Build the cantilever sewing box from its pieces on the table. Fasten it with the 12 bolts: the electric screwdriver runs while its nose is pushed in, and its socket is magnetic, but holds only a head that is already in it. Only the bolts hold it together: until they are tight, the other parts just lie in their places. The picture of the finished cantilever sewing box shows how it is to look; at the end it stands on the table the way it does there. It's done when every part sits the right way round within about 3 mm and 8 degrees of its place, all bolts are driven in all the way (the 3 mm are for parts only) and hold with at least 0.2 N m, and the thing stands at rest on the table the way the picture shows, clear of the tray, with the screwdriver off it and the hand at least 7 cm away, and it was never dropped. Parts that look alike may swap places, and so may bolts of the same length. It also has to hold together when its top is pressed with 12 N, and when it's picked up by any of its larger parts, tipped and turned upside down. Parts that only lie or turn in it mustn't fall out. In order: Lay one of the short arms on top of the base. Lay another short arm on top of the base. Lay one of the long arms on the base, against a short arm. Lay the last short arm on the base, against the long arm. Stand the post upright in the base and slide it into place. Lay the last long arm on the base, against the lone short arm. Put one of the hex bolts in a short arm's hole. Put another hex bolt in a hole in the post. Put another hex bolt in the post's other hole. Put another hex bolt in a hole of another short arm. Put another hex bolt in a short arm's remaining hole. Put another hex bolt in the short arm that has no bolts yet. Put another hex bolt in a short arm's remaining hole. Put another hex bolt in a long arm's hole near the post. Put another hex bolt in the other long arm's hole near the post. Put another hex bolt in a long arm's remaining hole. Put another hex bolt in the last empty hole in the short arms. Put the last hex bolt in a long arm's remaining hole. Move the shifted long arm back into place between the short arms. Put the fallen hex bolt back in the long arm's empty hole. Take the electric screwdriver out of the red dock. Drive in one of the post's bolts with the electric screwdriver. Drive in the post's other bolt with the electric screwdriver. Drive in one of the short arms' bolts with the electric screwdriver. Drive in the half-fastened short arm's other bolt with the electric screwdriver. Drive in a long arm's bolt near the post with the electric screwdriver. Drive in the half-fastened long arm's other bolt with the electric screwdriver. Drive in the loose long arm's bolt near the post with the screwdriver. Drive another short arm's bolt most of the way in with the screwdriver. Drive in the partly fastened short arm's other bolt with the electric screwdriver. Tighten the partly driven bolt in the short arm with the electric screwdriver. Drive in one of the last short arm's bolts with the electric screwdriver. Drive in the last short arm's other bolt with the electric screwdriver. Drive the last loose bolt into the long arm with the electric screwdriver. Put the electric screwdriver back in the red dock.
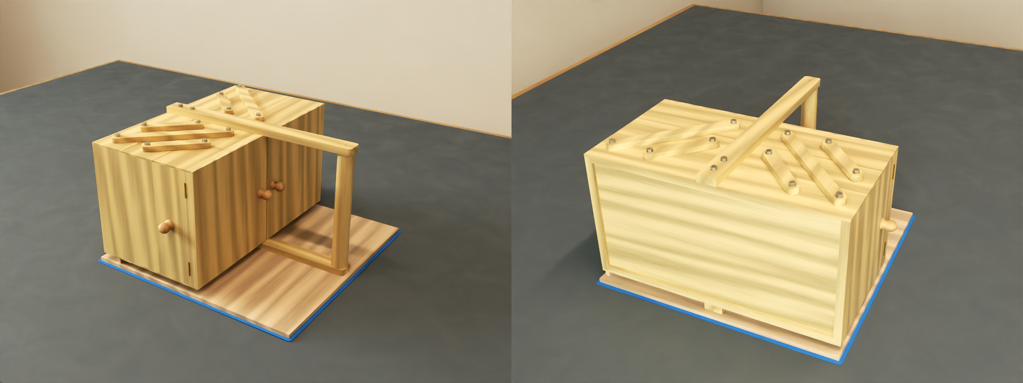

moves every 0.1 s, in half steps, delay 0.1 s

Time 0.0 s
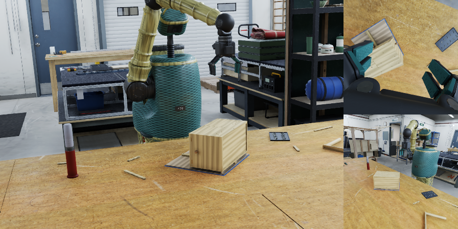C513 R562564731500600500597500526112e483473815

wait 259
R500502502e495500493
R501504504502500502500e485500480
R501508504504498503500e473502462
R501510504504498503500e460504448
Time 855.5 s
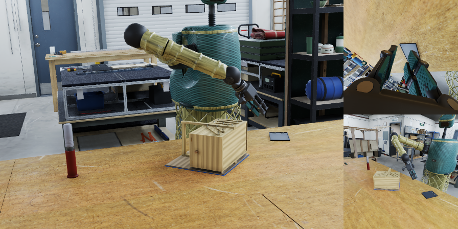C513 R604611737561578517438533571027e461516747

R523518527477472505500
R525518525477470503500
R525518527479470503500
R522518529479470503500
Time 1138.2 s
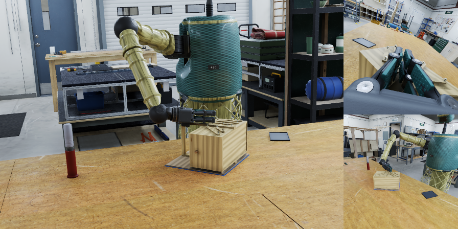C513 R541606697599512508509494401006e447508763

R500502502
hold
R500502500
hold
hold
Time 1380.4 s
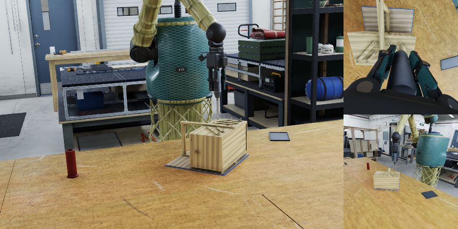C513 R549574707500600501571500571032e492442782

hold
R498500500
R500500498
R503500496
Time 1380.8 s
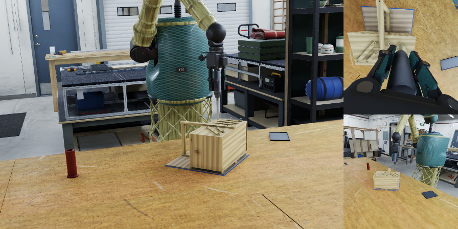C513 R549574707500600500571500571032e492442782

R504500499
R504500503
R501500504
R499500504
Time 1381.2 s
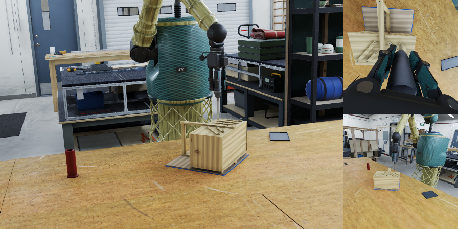C513 R550574707499600501571500571032e493442782

R498500502
hold
R498500500
R498500498
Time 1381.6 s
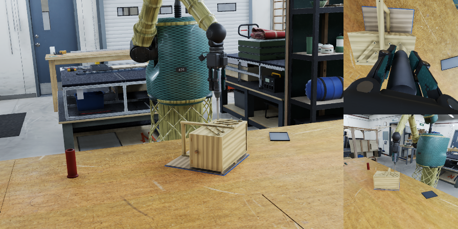C513 R549574707500600500571500571032e492442783

hold
R501500496
hold
R502500500
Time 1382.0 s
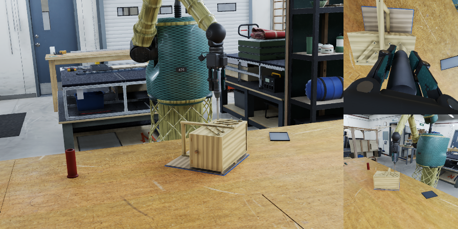C513 R549574707500600501571499571032e492442782

hold
hold
R500500502
hold
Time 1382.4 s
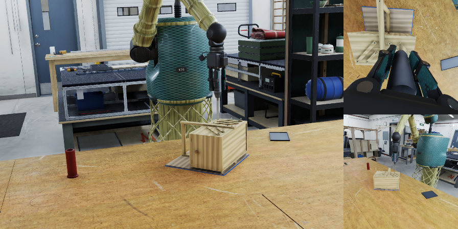C513 R549574707500600501571500571032e492442782

hold
hold
hold
hold
hold
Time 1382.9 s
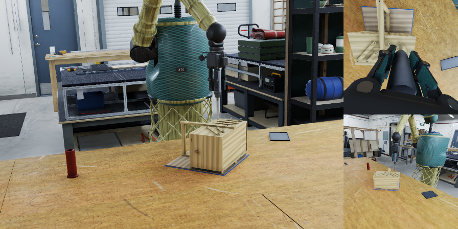C513 R549574707500600500571500571032e492442782

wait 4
R500502500
R500504500
R500506500
hold
R500506500
R500506500
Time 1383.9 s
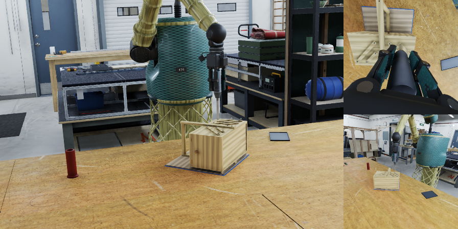C513 R549575707500600500571500571032e492442782

R500508500
hold
hold
hold
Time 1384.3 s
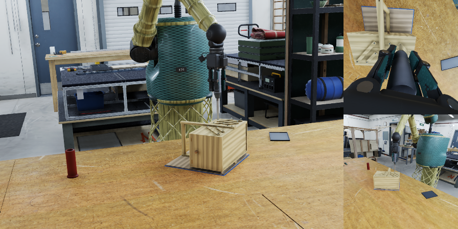C513 R549575707500600500571500571032e492443782

R500508500
hold
hold
hold
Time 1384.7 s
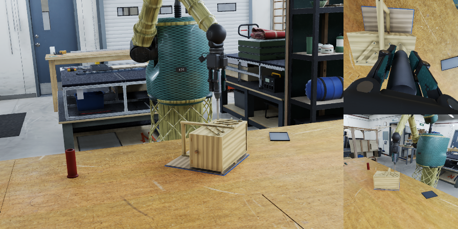C513 R549575707500600500571500571032e492443782

R500508500
hold
hold
hold
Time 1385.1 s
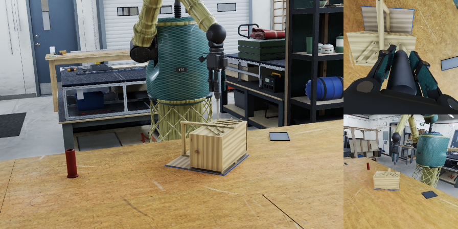C513 R549575707500600500571500571032e492443782

hold
hold
hold
hold
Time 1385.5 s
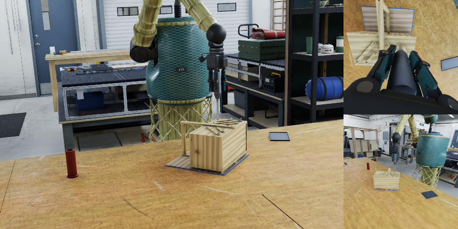C513 R549575707500600500571500571032e492443782

hold
Re510502501
hold
hold
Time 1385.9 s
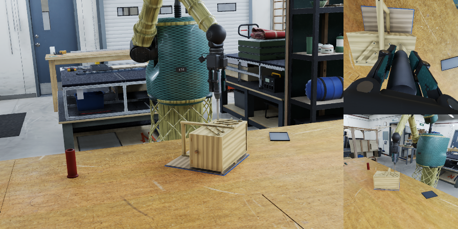C513 R549576707500600500571500571032e493443782

R500506500
hold
hold
hold
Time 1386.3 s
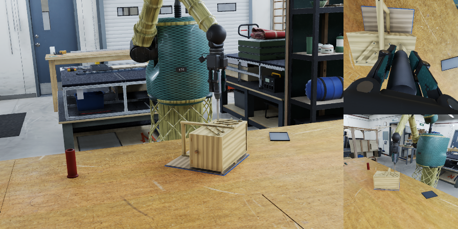C513 R549576707500600500571500571032e493443782

hold
hold
hold
hold
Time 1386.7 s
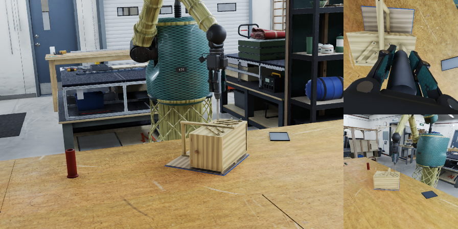C513 R549576707500600500571500571032e494443782

R500502500
R502498500
R506492501
R510484501
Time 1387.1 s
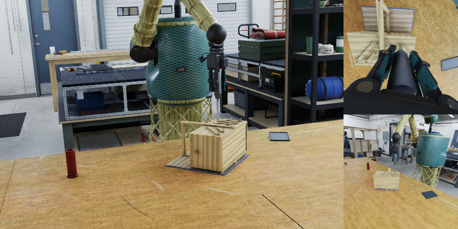C513 R549575707499600500571500571032e494443782

R526480503e496500499
R548484504e492508485
R558494506e501518478
R564500504e505522476
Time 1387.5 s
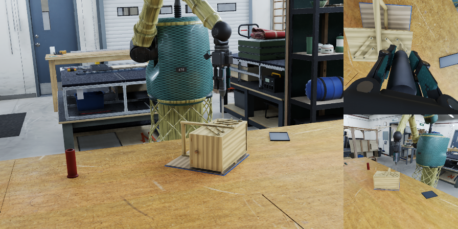C513 R556573708500600500571500571032e494443782

R556502505e509520481
R538496503e506514487
R520496503
hold
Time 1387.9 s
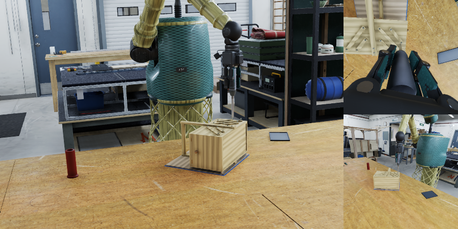C513 R567573708500600500571500571032e496447778

hold
hold
hold
hold
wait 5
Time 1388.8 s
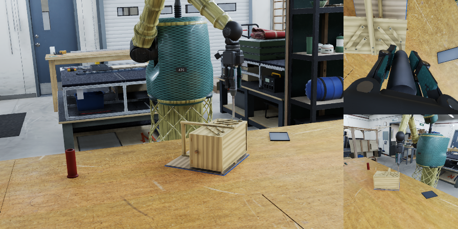C513 R567573708500600500571500571032e496447778

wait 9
R497496504
R495496507
R491496509
R489498509
hold
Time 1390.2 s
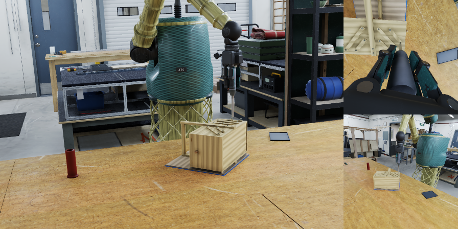C513 R566573710500600500571500571032e495446779

R498500502
R500500500
hold
hold
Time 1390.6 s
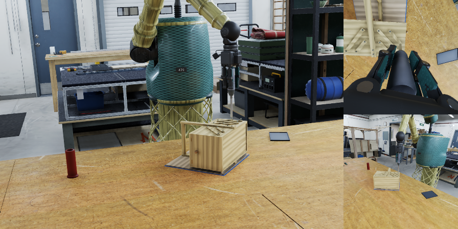C513 R565573710500600500571500571032e495446779

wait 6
R500500500
hold
R500500502
R500500502
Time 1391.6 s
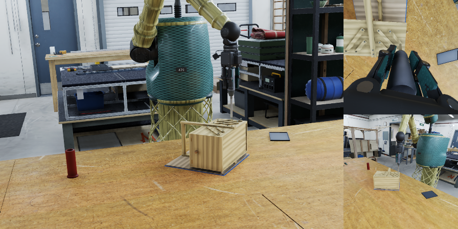C513 R565574710500600500571500571032e495446779

R498500502
R498500502
R500500502
R502500502
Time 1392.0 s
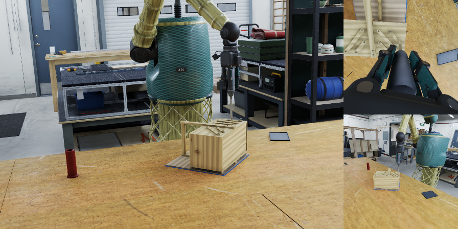C513 R565574710500600500571500571032e495446779

hold
R498500502
R500500502
hold
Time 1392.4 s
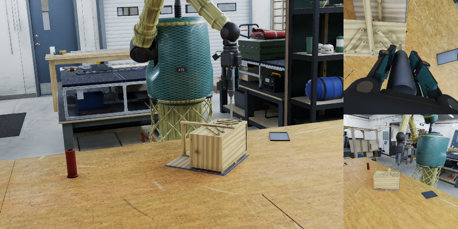C513 R565574711500600500571500571032e495446779

hold
R500500500
R500500500
R502500500
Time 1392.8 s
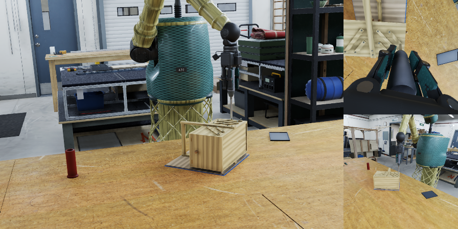C513 R565574711500600500571500571032e495446779

R502500502
hold
R498500502
hold
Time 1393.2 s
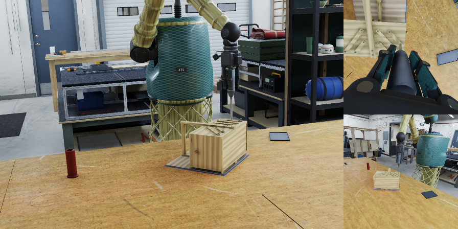C513 R565574711499600500571501571032e495446779

R496500501
R498500500
R498500498
R501500496
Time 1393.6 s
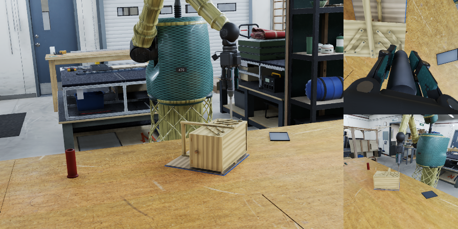C513 R565574711500600500571500571032e494446779

hold
R502500498
R502500500
R502500502
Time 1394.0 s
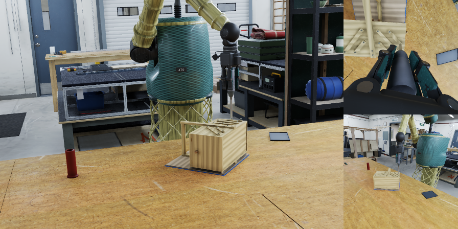C513 R565574710500600501571499571032e494447778

hold
R500500502
hold
hold
